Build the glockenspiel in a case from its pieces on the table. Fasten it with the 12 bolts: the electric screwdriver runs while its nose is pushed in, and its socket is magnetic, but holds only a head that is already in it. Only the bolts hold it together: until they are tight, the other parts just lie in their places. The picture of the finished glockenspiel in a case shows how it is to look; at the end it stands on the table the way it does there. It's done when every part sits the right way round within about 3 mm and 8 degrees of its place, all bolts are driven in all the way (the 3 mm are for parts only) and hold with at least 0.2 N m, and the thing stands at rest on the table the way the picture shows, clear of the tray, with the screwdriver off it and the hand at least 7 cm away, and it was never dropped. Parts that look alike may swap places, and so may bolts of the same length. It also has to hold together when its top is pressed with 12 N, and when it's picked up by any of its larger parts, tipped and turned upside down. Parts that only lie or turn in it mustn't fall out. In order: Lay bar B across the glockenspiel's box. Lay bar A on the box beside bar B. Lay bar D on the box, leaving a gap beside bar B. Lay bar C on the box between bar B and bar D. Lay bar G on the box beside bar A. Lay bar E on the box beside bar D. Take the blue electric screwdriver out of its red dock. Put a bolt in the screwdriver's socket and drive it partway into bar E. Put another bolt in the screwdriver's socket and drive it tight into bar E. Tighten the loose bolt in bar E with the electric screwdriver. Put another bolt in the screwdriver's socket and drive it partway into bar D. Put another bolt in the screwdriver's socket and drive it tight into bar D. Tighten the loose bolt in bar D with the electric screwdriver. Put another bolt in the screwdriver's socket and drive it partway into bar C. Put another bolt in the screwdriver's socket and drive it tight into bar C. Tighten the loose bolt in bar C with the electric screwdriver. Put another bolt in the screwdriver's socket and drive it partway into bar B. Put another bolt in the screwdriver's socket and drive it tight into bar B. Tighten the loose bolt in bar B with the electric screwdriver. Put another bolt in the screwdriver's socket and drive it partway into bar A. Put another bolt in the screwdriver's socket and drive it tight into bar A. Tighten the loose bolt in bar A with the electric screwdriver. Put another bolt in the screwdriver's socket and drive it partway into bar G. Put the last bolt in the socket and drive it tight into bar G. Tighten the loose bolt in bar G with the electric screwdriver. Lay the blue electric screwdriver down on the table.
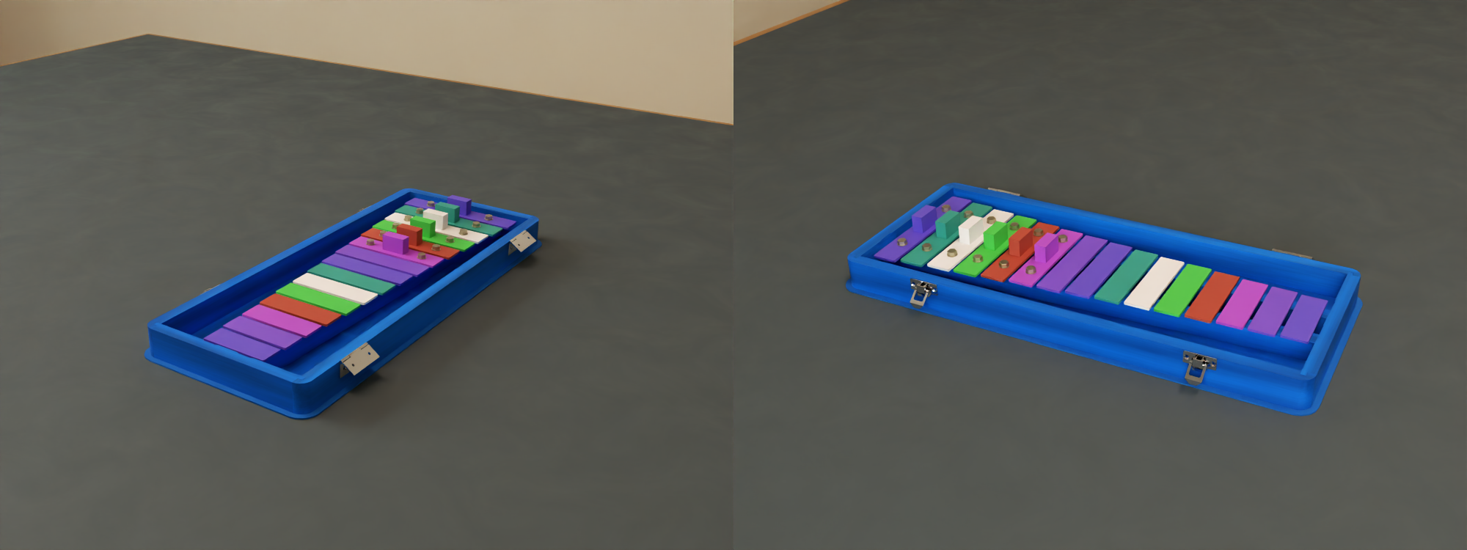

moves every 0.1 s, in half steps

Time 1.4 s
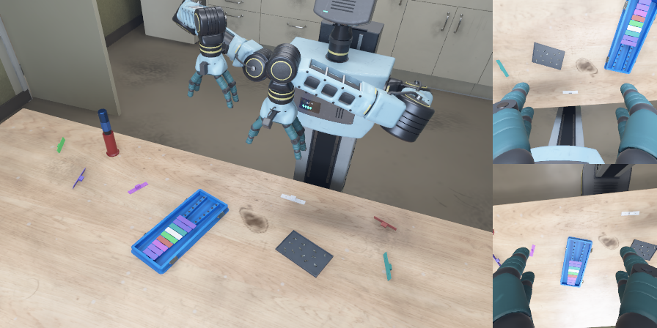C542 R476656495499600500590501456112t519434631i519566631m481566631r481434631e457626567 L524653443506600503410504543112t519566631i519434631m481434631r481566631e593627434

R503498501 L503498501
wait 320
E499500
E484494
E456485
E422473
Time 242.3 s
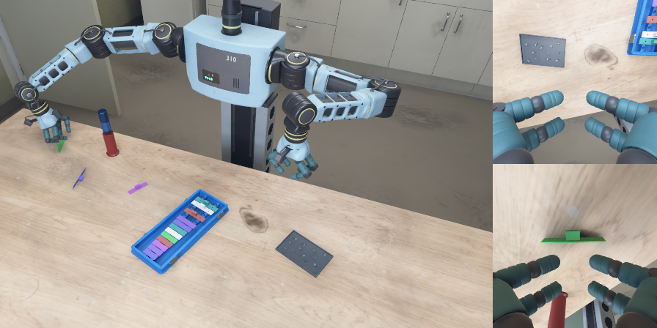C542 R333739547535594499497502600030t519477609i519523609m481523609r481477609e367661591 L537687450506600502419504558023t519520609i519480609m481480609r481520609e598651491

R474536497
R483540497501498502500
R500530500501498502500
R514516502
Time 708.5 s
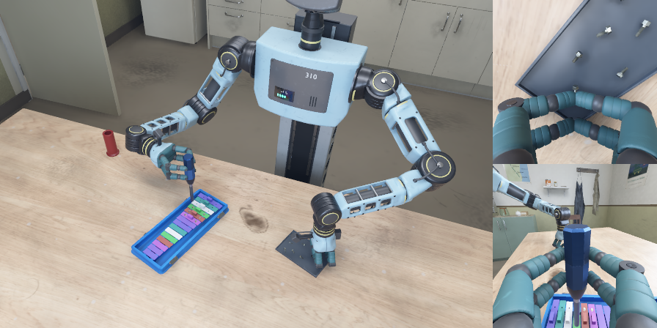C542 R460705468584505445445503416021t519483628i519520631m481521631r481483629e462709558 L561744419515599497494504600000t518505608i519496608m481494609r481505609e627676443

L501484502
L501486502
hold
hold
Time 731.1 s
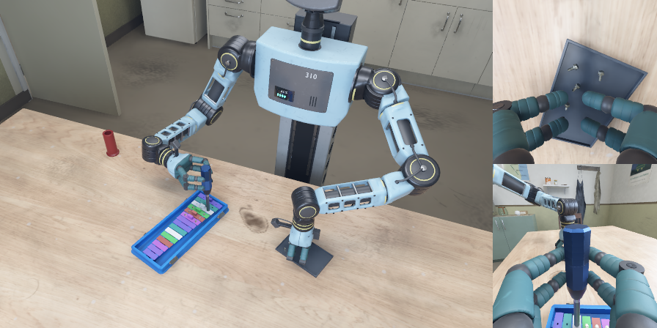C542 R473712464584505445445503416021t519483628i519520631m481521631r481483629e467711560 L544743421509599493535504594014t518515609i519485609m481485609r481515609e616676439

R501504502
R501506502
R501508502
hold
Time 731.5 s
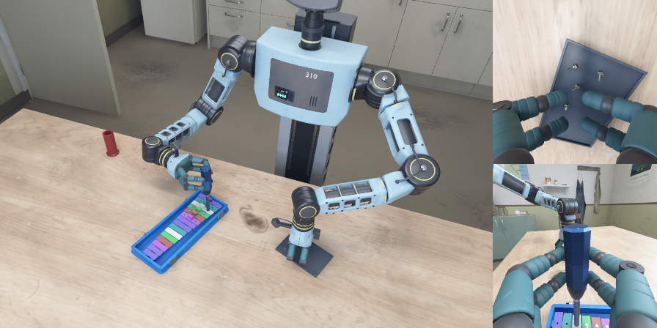C542 R473713464584505445445503416021t519483628i519520631m481521631r481483629e468711560 L544743421509599493535504594014t518515609i519485609m481485609r481515609e616676439

R501508502
hold
hold
hold
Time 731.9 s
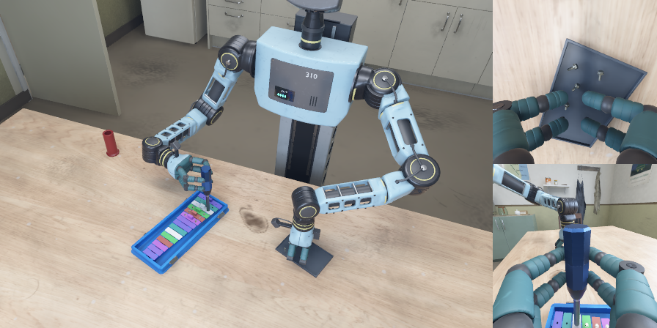C542 R473713464584505445445503416021t519483628i519520631m481521631r481483629e468711560 L544743421509599493535504594014t518515609i519485609m481485609r481515609e616676439

hold
hold
hold
hold
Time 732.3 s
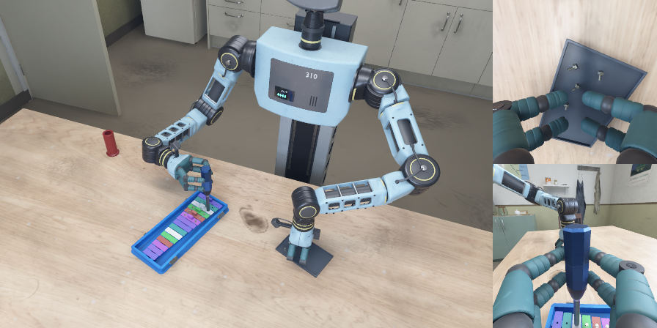C542 R473713464584505445445503416021t519483628i519520631m481521631r481483629e468711560 L544743421509599493535504594014t518515609i519485609m481485609r481515609e616676439

R501498502
R501494502
hold
hold
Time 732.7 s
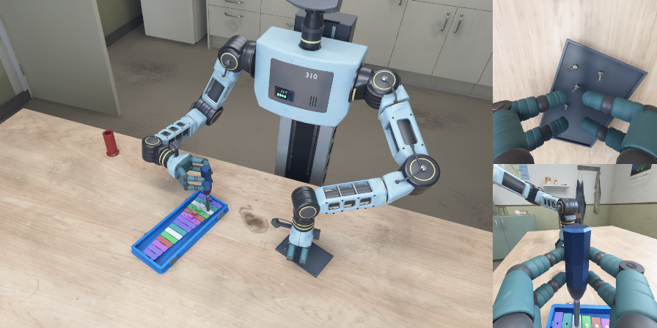C542 R473713464584505445445503416021t519483628i519520631m481521631r481483629e467711560 L544743421509599493535504594014t518515609i519485609m481485609r481515609e616676439

hold
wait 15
R503496501 L500504500
R503488501 L500512500499502498500
R501476502 L498518501499504498500
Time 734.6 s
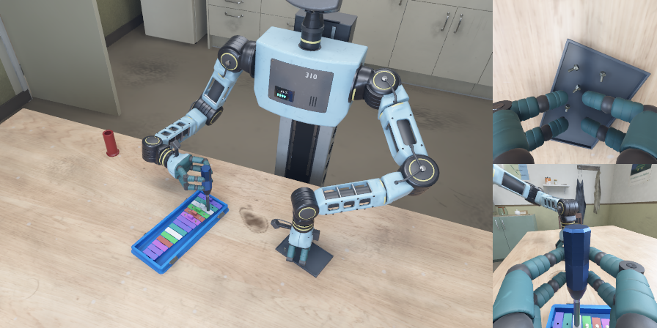C542 R473712464584505445445504416021t519483628i519520631m481521631r481483629e467711560 L544744421510599493535504593014t518515609i519485609m481485609r481515609e616677439

R501462502 L498516501
R501454502 L501512502
R503448501 L501506502
R503454501
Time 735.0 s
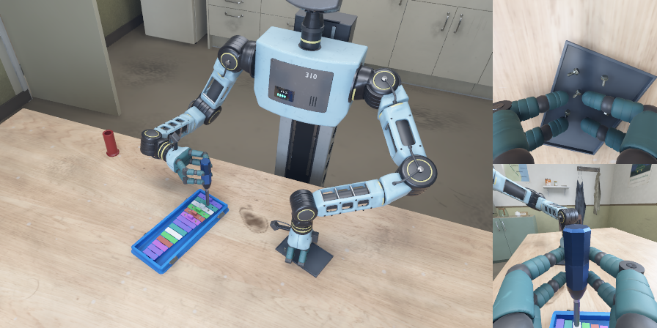C542 R473705464584505445445504416021t519483628i519520631m481521631r481483629e466710560 L544746421510599492537504593013t518515608i519486608m481485609r481515609e615677439

R501470502
Lt500500501
Li500499501
hold
hold
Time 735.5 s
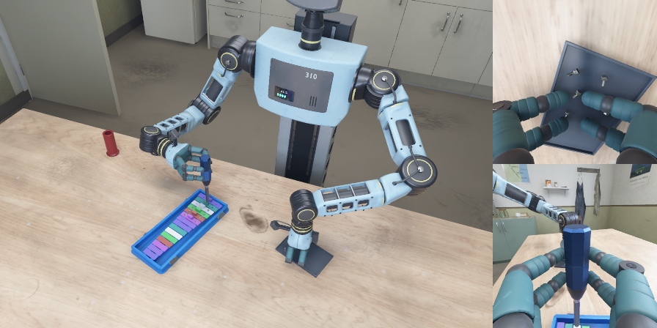C542 R473702464584505445445504416021t519483628i519520631m481521631r481483629e465710560 L544746421510599492537504593013t518515609i519486609m481485609r481515609e615677439

hold
Li500499502
hold
hold
hold
L503502501500500500500t500500501i500498502
hold
hold
hold
Lt501501501
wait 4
Lt499496501i500504501m500505500r500495500
Li500505500
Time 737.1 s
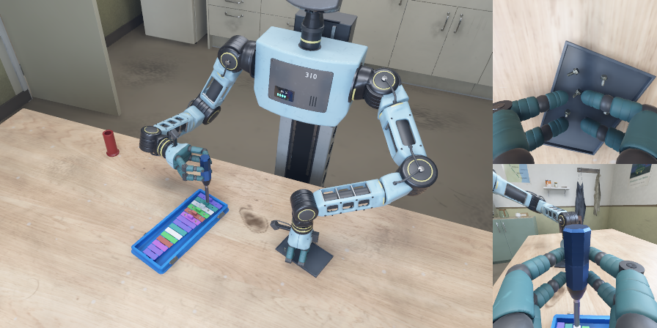C542 R472702464584505445445504416021t519483628i519520631m481521631r481483629e465710560 L544746421509599492537504593012t519514609i519486609m481486609r481514609e615677439

Lt499495500i500505500m500505500r500495500
Lt500495500i500505500m500505500r500495500
Lt500495500i500505500m500505500r500495500
Lt500496501i500505501m500505500r500495500
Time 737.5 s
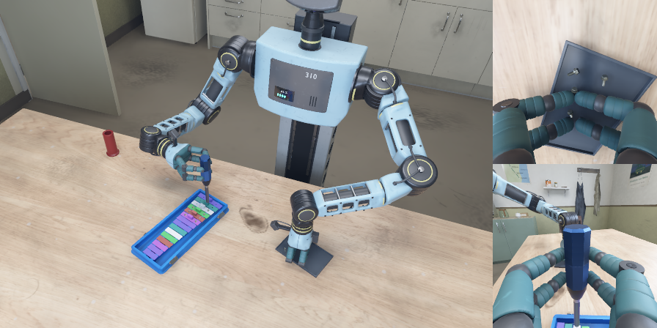C542 R472702464584505445445504416021t519483628i519520631m481521631r481483629e465710560 L544746421509599492537504593000t519507609i519492609m481492609r481508609e615677439

Lt500499499i500502499m500502498r500498498
Lt500497498i500505497m500506496r500494496
Li500503497m500505496r500496496
Lt500498499i500503498
